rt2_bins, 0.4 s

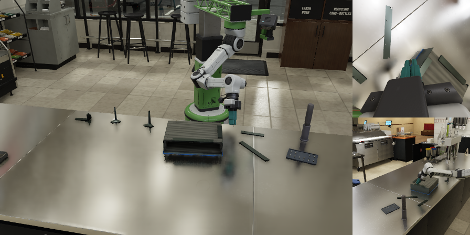R 915 -270 138, 50 -17 -85, 41 -82 40, 6. Base. Camera 2322 -1020 965, -85 26 -45, 30 95 -1

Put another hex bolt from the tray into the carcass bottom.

0 72 105 126 183 136 49 254 128 128 128
